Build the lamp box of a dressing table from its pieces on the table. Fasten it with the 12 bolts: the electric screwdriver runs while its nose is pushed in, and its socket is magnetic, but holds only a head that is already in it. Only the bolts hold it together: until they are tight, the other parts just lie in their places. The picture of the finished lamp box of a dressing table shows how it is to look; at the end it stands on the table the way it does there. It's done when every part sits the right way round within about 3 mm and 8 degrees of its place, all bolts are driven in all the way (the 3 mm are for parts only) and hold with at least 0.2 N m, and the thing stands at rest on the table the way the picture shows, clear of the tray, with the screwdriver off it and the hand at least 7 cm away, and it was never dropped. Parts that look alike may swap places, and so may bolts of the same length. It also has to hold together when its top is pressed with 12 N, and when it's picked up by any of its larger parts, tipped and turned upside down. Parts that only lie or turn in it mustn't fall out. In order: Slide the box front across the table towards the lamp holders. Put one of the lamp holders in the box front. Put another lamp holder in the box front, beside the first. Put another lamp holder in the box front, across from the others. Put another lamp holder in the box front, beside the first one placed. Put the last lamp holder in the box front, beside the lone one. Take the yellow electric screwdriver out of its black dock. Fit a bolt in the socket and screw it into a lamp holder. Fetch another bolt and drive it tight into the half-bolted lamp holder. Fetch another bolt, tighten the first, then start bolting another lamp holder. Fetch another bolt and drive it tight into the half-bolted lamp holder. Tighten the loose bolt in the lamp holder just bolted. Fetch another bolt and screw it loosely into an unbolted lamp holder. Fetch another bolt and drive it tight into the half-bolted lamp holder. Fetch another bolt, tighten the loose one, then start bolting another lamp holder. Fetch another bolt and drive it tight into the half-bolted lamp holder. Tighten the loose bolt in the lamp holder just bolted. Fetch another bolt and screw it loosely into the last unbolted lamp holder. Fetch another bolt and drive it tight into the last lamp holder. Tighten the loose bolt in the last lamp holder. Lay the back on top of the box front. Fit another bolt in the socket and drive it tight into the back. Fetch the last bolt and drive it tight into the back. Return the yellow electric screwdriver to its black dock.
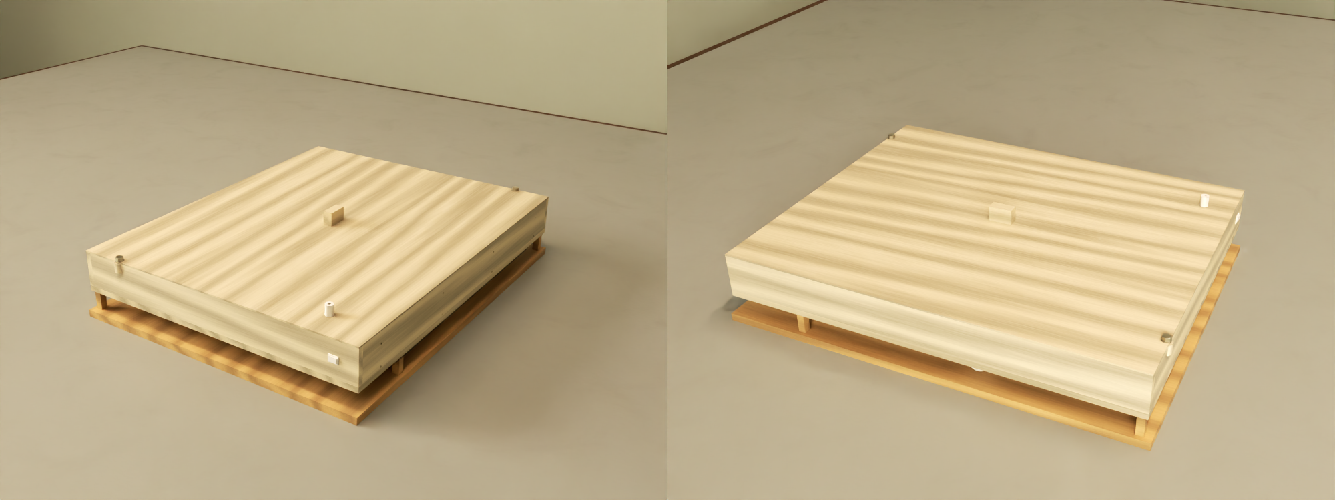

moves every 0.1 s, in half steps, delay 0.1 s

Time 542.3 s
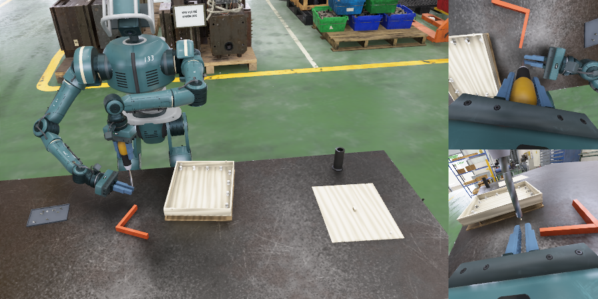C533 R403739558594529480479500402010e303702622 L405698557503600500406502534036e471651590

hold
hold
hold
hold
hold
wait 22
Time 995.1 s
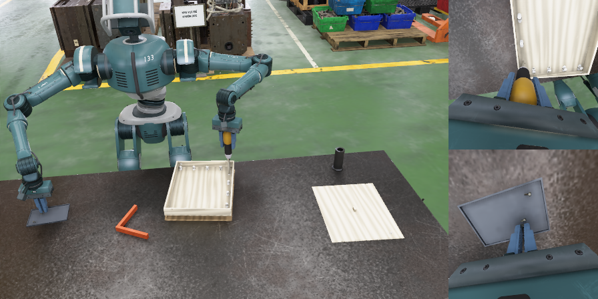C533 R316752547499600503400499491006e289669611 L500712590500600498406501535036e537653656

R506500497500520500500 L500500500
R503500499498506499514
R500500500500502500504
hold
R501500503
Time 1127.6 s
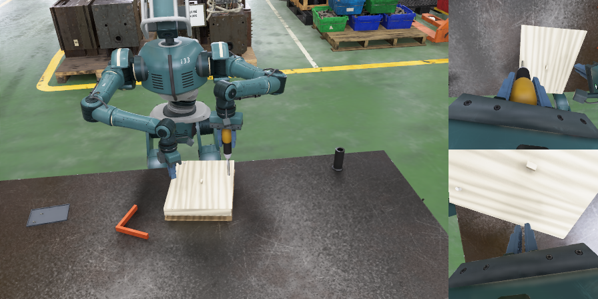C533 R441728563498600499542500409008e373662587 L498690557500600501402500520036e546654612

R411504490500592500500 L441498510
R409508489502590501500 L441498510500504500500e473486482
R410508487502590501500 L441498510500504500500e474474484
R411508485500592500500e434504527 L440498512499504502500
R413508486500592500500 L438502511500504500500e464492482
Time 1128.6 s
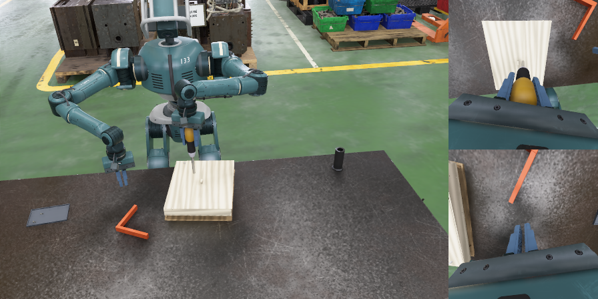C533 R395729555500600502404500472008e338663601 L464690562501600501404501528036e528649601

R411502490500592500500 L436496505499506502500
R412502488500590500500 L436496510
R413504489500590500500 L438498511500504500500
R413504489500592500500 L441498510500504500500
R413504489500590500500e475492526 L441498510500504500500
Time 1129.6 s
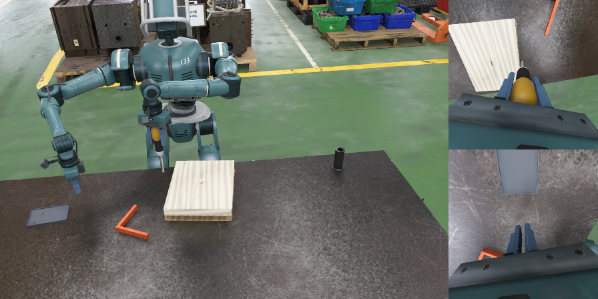C533 R353731549503600501464500593008e322662616 L435690565501600501406500535036e502648595

hold
hold
hold
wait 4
B500497500
B501492500
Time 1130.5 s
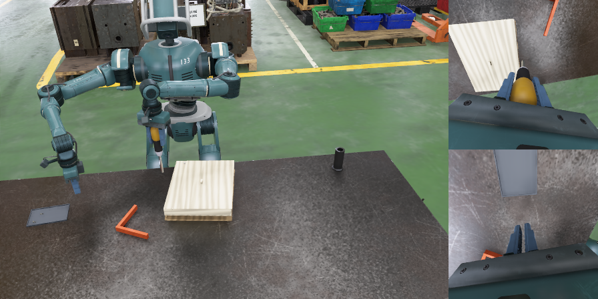C533 R353731549502600500465500594008e322662616 L434690565500600501406500534036e502648595

B501485500
B502479500
B502474500
B502470500
B503467499
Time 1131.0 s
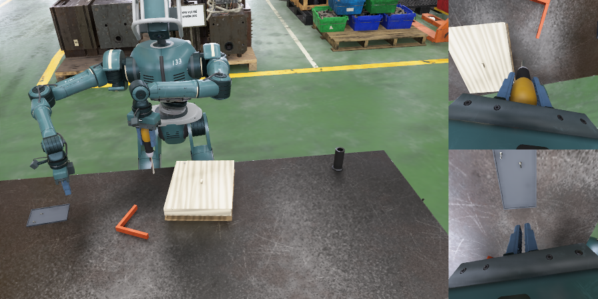C533 R343731547502600500465500594008e313662615 L424690563500600501406500534036e493648594

B503466499
B503466500
B503468500
B502470500
B502474500
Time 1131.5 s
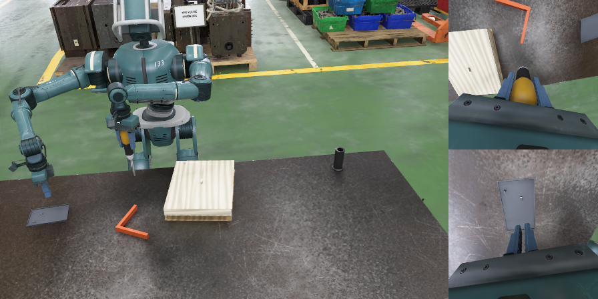C533 R324731545502600500465500594008e295662612 L406690560501600501406500535036e475648591

B502479500
B501485500
B500491500
hold
hold
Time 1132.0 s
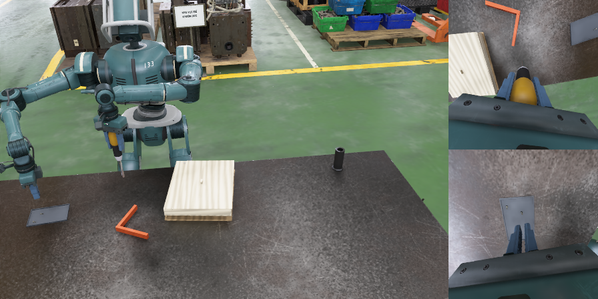C533 R315731543502600500465500594008e285662611 L397690559501600501406500535036e465648589

hold
hold
hold
hold
hold
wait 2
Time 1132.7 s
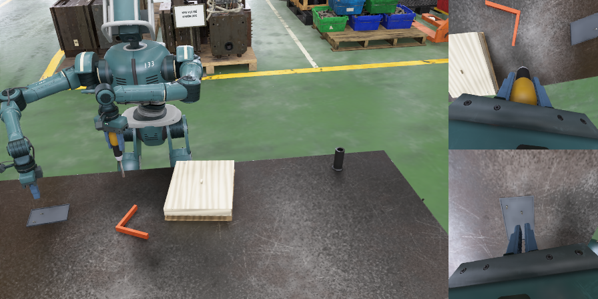C533 R316731543502600500465500594008e285662611 L397690559500600501406500535036e465648589

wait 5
R500508500
R503518499
R504538497
R504558497
R504558497
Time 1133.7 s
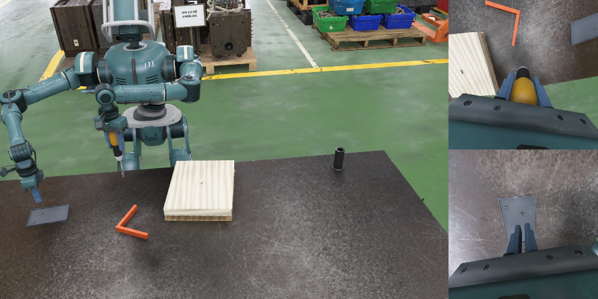C533 R316737543502600501465500594008e286664610 L397690559500600501406500535036e465648589

R502540496
R501520498
R500508500
hold
hold
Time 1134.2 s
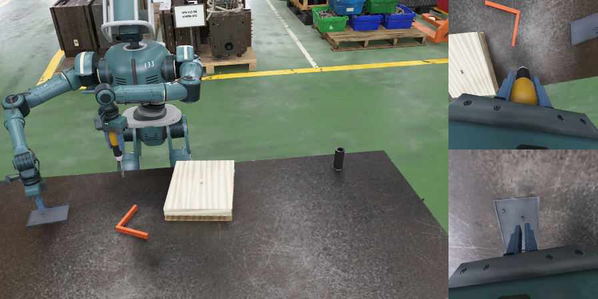C533 R317745542502600500465500594008e288668608 L397690559500600501406500535036e465648589

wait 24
R500502500
R501512503500496500500
R500522504500494500500
R498530504500494500500
R499530502500494500500
R502522501
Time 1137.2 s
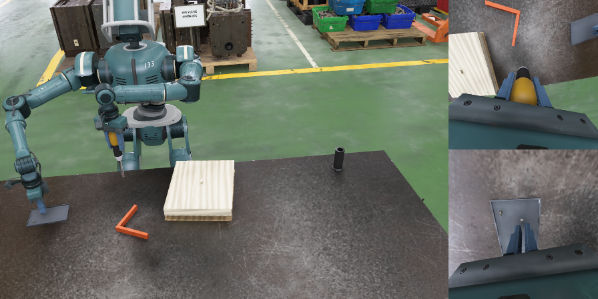C533 R317750543502600501462500592008e288669608 L397690559500600501406500535036e465648589

R500512500
hold
hold
R500500500500500500492
hold
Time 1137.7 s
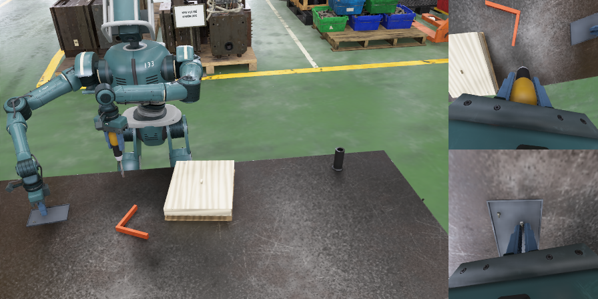C533 R317752543502600501461500592007e289671608 L397690559500600501406500535036e465648589

hold
hold
hold
hold
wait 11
R502492501
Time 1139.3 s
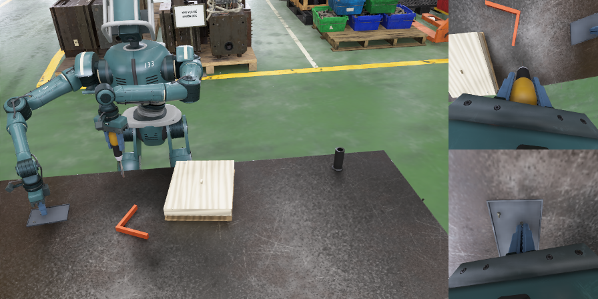C533 R317752543502600501461500592002e289671608 L397690559500600501406500535036e465648589

R504478500498498499500 L502500501
R515468501497488494500 L504502500
R534464504496472487500 L507506499
R556470509491452478500 L505506498
R574484514484434469500 L505508498
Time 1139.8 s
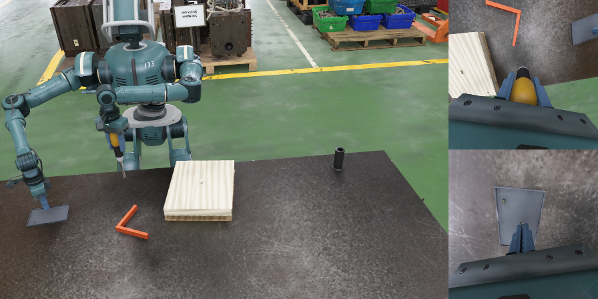C533 R322745544509600498448506585002e287669609 L398691559500600501406500535036e465648589

R586492517477426466500 L505508498
R588492517473426466500 L505508498
R587492514466426466500 L505506498
R585494515461428466500e495514513 L505506498
R584494516456432468500 L505506498497500501500
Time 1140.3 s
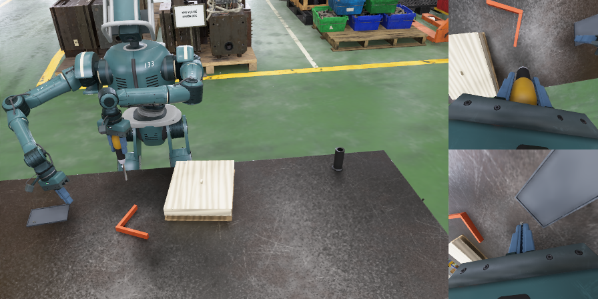C533 R345743548543590492414543528002e284671614 L400693558500600501406500535036e467650589

R583492518450434470500 L505508498
R582490520445438471500 L507508499
R582490520440442473500 L505508498
R582490520437446474500 L505506498
R583492518432448474500 L507506499
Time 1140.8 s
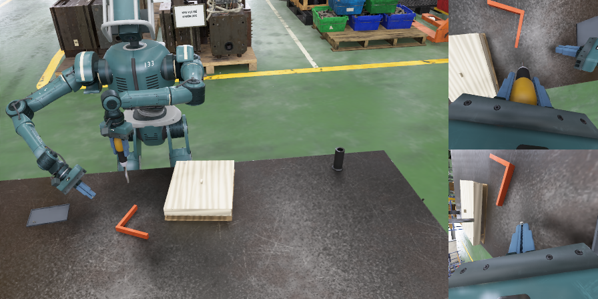C533 R367741554571569486434559453002e284678618 L401696558500600500406500535036e469651590

R584490516429454477500 L507506499
R582488516426460477500 L507506499
R579488514426466477500 L505506498
R576492510430472479500 L505508498
R572496508445480485500 L505508498
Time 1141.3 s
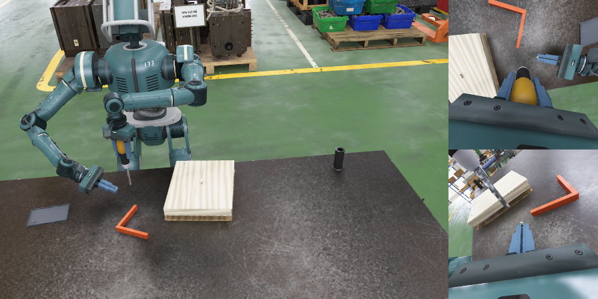C533 R389738558590539481471520406002e291696623 L403698558500600500406500535036e471652590

R568502504464490491500 L505506498
R553506498482496495500 L505506498
R534508495494498499500 L505504498
R516504495 L503502499
R505500498
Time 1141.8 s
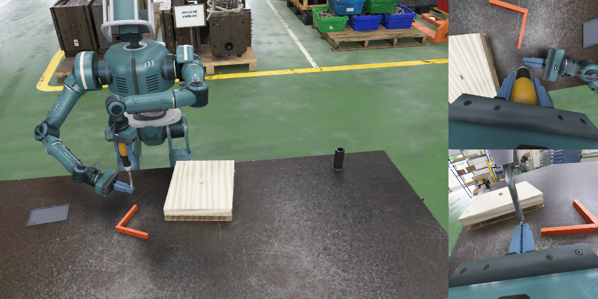C533 R403739558594528480479500402002e302708623 L405700557500600500406500535036e472653590

hold
L500498500499500502500
R500500500
hold
hold
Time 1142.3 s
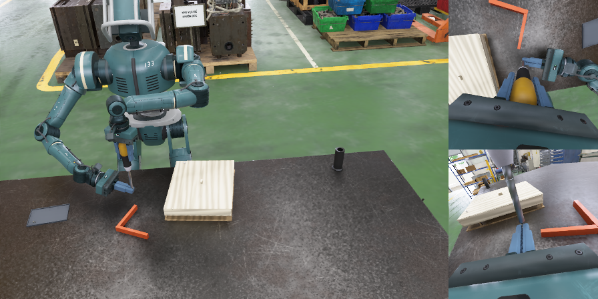C533 R403739558594529480479500402002e302708623 L405700557499600499406500535036e472653590

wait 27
L504498502
L505498503
hold
L500498500
hold
hold
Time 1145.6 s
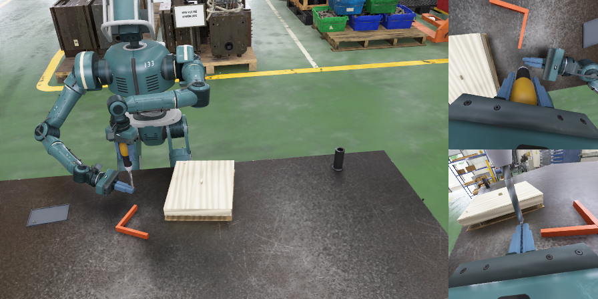C533 R403739558594529480479500402002e302708623 L405701557499600499406500535036e473653590

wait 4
L500500500
L500504500
L500508500
L500508500
L502508501
L502508501
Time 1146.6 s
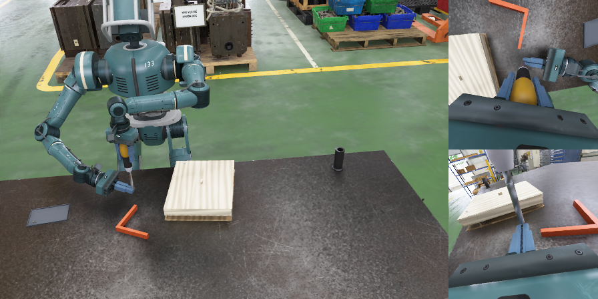C533 R403739558594529480479500402002e302708623 L405702557499600499406500535036e473654590

L500508500
L500506500
hold
hold
L502506501
hold
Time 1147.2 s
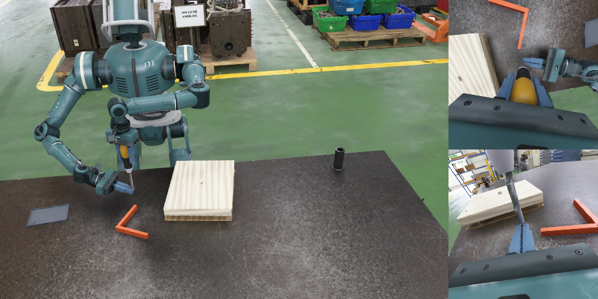C533 R403740558593530480479500402002e302708622 L405703557499600499406500535036e473655590

hold
L500506500
hold
hold
hold
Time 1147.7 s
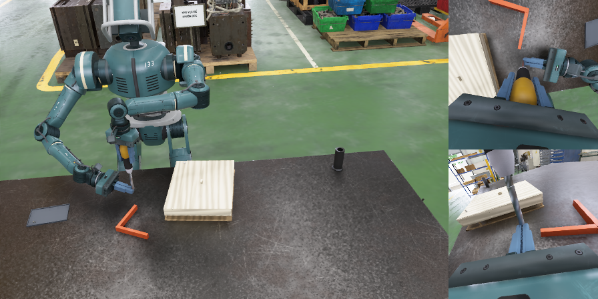C533 R403739558593529480479500402002e302708622 L405703557500600499406500535036e473655590

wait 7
L499500502
L499498502
L499498502
hold
L500500500500500500500
hold
hold
hold
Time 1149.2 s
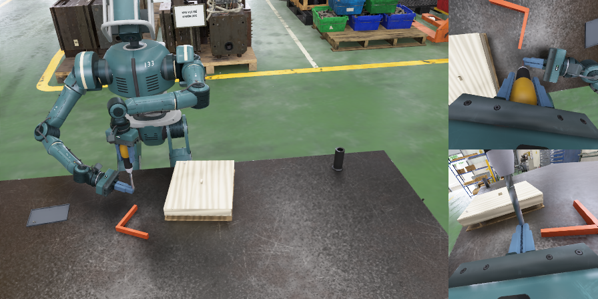C533 R403739558594529480479500402002e302708622 L405703557500600499406500535036e473654590

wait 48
R500500500500500500514
R500500500500500500508
hold
hold
hold
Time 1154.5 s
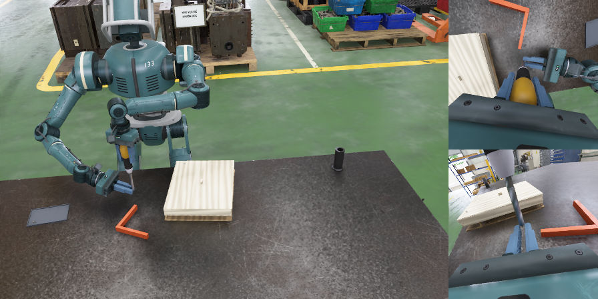C533 R403739558594529480479500402010e302708622 L405703557500600499406500535036e473655590

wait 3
L500496500
L500494500
R499500502 L500490500
R489496503 L505480503
R478492504 L515472506
R465488507500500504500 L537474519
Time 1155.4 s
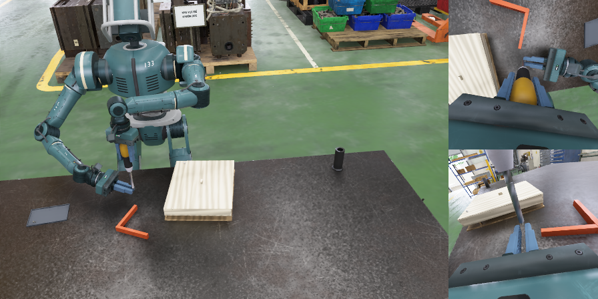C533 R403739559594529480479500402010e302708623 L406701557500600499406500535036e473654590

R460484508502500513500 L561482534
R470480505504500522500 L579492543
R484480501507498531500 L588498548
R491482500509498534500 L593498551
R493484501508500536500 L596494550
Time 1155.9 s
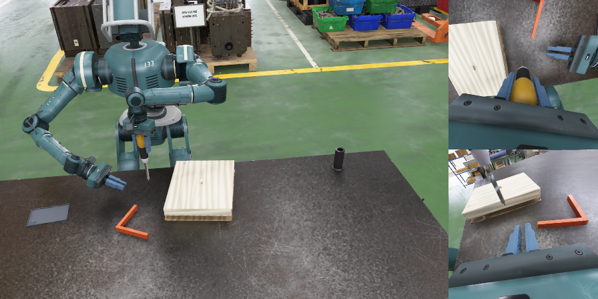C533 R395735560588544481480499402010e293696620 L422697567500600499406500535036e492653596

R496484503508500536500e498436452 L594494549
R502484501509500534500 L594496549
R522488496507502526500 L592500548
R548494494504502518500 L591502547
R574500491 L592504548
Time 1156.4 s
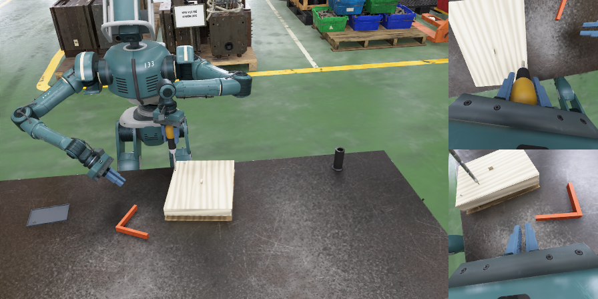C533 R396730560571569485479500402010e294682607 L448697580500600499406500534036e515654612

R591500489501500503500 L594502549
R597500487 L595500547
R597498487 L597500548
R597500487e584506460 L595500547
R597500487 L591496545
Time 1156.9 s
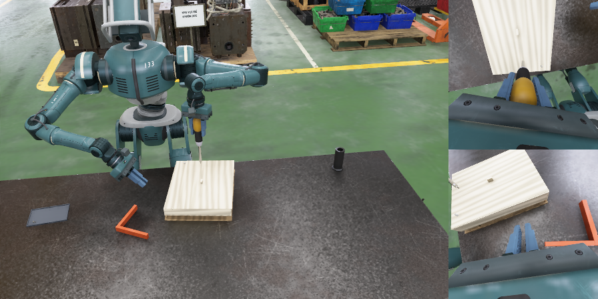C533 R420730557568572486479500402010e313685594 L473698593499600499406500535036e533655639

R596500489 L585494544
R590504492 L575496541
R569510493 L552498529
R544516493 L529498517
R521520495 L512498506
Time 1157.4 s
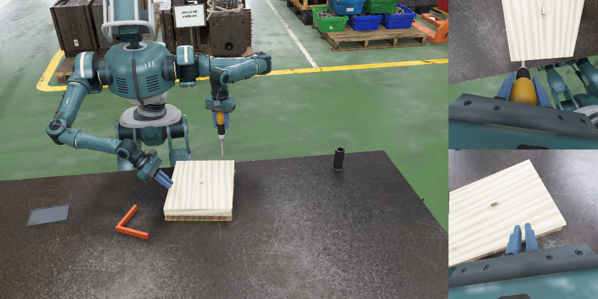C533 R444731554567572486479500402010e336687588 L494697604499600499406500535036e538654665

R505518498
R500510500 L500498500
hold
R500500500
hold
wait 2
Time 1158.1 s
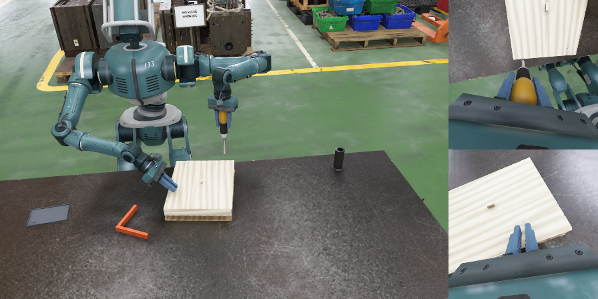C533 R447735554568572485479500402010e339688588 L496697605500600499406500535036e538654667

hold
hold
hold
hold
hold
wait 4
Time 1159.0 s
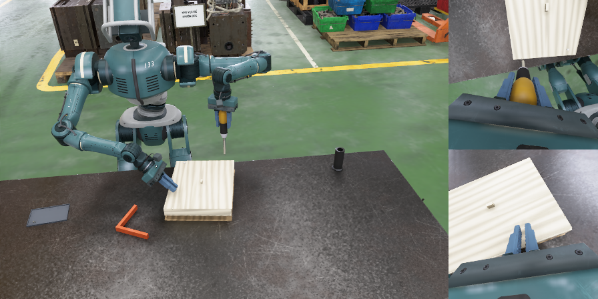C533 R447735554568572485479500402010e339688588 L496697605500600499406500535036e538654667

hold
hold
hold
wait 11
L501500498
L504502497
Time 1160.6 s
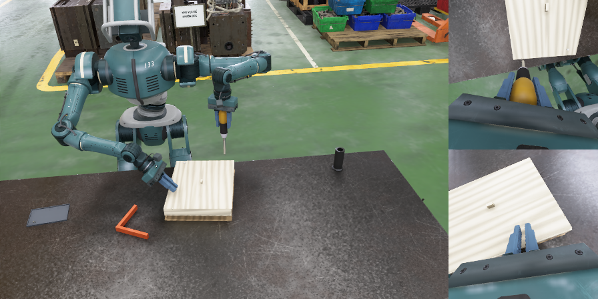C533 R447735554568572485479500402010e339688588 L496697605500600499406500535036e538654667

L504506497
L504510497
L504510497
L502508496
L501506498
